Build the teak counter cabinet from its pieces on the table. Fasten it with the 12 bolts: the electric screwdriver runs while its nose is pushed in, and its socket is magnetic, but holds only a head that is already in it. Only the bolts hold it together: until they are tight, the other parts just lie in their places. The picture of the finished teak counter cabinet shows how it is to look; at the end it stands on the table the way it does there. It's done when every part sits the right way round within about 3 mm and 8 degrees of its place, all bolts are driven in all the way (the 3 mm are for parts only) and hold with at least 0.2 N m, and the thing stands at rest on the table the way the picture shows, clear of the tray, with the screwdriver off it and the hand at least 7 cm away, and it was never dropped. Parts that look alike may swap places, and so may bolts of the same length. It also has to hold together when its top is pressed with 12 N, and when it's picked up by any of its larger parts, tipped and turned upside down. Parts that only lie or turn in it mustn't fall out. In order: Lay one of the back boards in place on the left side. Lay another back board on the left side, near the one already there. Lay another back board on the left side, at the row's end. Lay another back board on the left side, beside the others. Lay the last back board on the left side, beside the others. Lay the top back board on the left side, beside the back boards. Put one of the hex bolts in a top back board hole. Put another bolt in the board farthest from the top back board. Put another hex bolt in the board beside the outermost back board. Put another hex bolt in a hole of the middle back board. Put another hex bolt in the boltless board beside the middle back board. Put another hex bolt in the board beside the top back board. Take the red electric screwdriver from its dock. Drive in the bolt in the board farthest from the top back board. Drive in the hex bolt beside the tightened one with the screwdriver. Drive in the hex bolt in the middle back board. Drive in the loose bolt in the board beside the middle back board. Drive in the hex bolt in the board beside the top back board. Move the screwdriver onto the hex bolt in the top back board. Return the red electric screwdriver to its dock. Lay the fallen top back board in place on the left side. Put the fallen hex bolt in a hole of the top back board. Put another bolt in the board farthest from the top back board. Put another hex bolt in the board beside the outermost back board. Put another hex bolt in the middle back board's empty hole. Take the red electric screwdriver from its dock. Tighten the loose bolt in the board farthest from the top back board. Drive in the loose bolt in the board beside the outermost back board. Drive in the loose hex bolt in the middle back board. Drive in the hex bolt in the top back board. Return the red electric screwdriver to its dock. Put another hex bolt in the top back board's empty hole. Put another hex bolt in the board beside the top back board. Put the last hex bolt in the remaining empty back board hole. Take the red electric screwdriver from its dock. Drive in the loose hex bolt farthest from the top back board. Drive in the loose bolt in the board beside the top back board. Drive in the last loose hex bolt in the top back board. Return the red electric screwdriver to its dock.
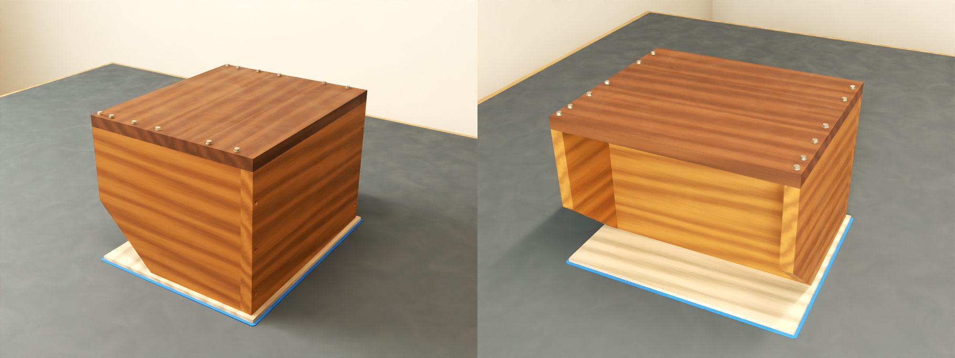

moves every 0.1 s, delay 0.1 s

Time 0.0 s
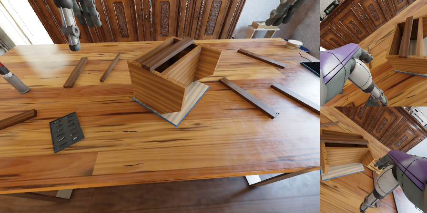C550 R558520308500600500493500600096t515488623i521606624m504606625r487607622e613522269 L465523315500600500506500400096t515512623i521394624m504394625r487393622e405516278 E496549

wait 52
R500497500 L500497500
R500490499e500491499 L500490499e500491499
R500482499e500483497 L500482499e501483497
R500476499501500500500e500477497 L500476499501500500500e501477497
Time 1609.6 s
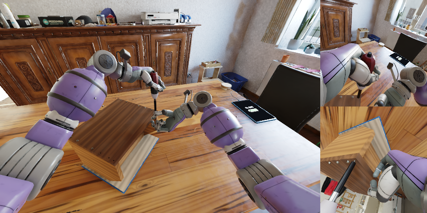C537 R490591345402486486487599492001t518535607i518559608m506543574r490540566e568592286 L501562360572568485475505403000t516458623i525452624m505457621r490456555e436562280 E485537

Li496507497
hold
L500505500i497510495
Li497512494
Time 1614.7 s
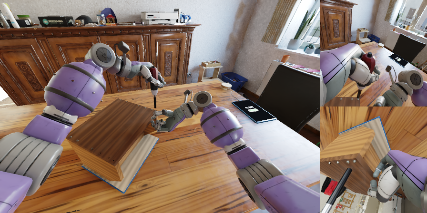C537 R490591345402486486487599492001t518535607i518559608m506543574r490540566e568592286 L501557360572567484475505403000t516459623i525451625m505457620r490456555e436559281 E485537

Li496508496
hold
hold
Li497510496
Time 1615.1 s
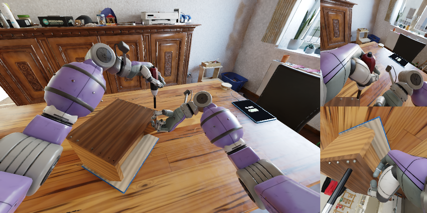C537 R490591345402486486487599492001t518535607i518559608m506543574r490540566e568592286 L501557360572567484475505403000t516458623i523451625m505457620r490456555e436559281 E485537

hold
hold
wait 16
R501500499
R504500498
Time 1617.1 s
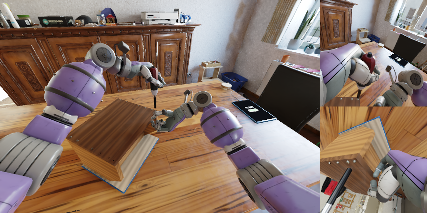C537 R490591345402486486487599492001t518535607i518559608m506543574r490540566e568592286 L501558360572567484475505403000t516459623i524451625m505457620r490456555e436559281 E485537

R509500496
R515500493501500500500
R520498493504500500500
R521497495508500499500
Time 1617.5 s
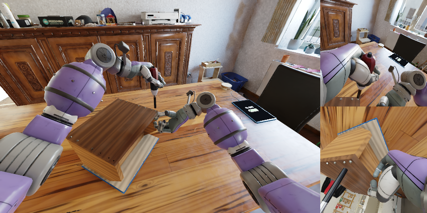C537 R494591343402486486487599492001t518535607i518559608m506543574r490540566e571592284 L501558360572567484475505403000t516459623i524451625m505457620r490456555e436559281 E485537

R521495499514500498500
R520493504521499497500 L500499500
R520491507524498496500
R520491506524498496500
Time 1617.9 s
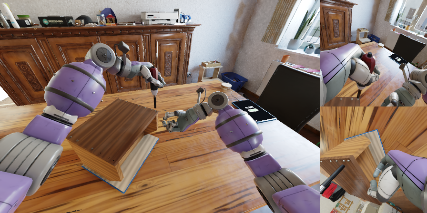C537 R503589343402492483490599514001t518535607i518559608m506543574r490540566e578592280 L501557360572567484475505403000t516459623i524451625m505457620r490456555e436559281 E485537

R520490506524499495500
R520490507524498493500
R520490507524497493500
R519491506523497493500
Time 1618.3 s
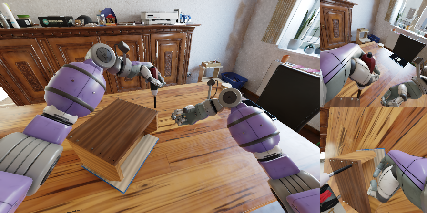C537 R512585346402508480497588548001t518535607i518559608m506543574r490540566e585590278 L501557360572567484475505403000t516459623i524451625m505457620r490456555e436559281 E485537

R518491506522497492500
R518490506522497490500
R518490506522497490500
R517491505521497490500
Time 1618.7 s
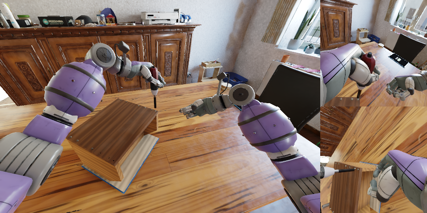C537 R521582349406527482504566575001t518535607i518559608m506543574r490540566e591587276 L501557360572567484475505403000t516459623i524451625m505457620r490456555e436559281 E485537

R517491505521497489500
R518490506522496487500
R517491505521496486500
R517491504520496486500
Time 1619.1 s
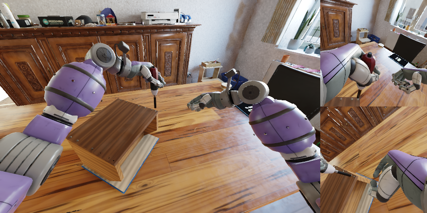C537 R529579352413548489508536593001t518535607i518559608m506543574r490540566e597584273 L501557360572567484475505403000t516459623i524451625m505457620r490456555e436559281 E485537

R517491504520496486500
R517491505520496485500
R517491505519496485500
R516492504518496484500
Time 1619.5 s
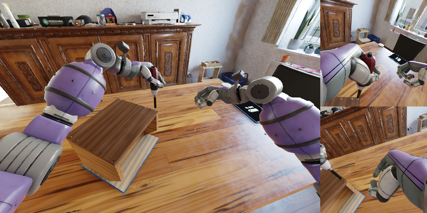C537 R537576354426568502507504600001t518535607i518559608m506543574r490540566e602580271 L501557360572567484475505403000t516459623i524451625m505457620r490456555e436559281 E485537

R515492504518496484500
R516492504518496483500
R515493503517497483500
R514493503517497483500
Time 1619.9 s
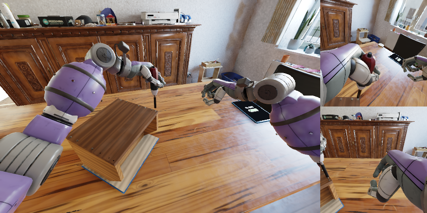C537 R545573357445581519498476597001t518535607i518559608m506543574r490540566e607576268 L501557360572567484475505403000t516459623i524451625m505457620r490456555e436559281 E485537

R514492503516496483500
R514493503515497483500
R513495503514498485500
R509497502510498489500
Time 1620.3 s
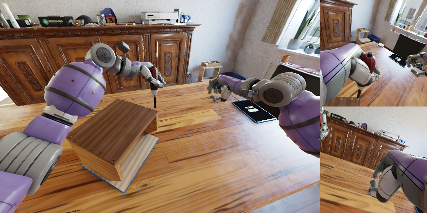C537 R552569359465586538484455588001t518535607i518559608m506543574r490540566e611573264 L501557360572567484475505403000t516459623i524451625m505457620r490456555e436559281 E485537

R505498501505499494500
R502499500502500497500
hold
hold
